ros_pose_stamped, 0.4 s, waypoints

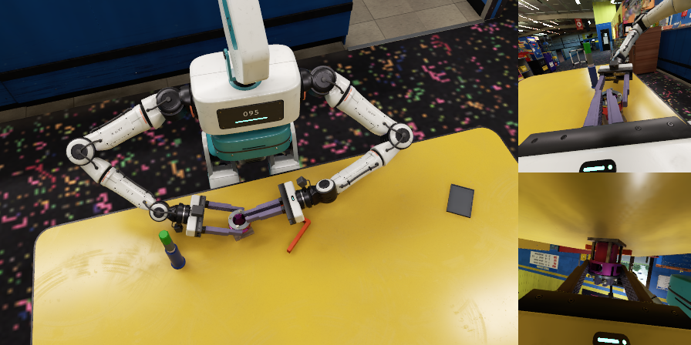R 367 -89 62, 21 95 -23, -98 21 0, 72. L 375 -56 101, 6 -98 -19, -100 -6 0, 11. Base. Camera 1045 -69 1379, -54 5 -84, 16 99 -5
right_pose: {position: {x: 0.3673, y: -0.0889, z: 0.0619}, orientation: {x: -0.493, y: 0.610, z: 0.390, w: 0.483}}
right_gripper: {position: 0.0717}
left_pose: {position: {x: 0.3750, y: -0.0560, z: 0.1006}, orientation: {x: 0.562, y: -0.529, z: 0.464, w: 0.434}}
left_gripper: {position: 0.0106}
base: {forward: 0.0000, left: 0.0000, turn_left: 0.000}

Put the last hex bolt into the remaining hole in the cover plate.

right_pose: {position: {x: 0.3674, y: -0.0888, z: 0.0619}, orientation: {x: -0.492, y: 0.610, z: 0.390, w: 0.483}}
right_gripper: {position: 0.0652}
left_pose: {position: {x: 0.3751, y: -0.0560, z: 0.0962}, orientation: {x: 0.562, y: -0.529, z: 0.464, w: 0.434}}
left_gripper: {position: 0.0002}
base: {forward: 0.0000, left: 0.0002, turn_left: 0.000}
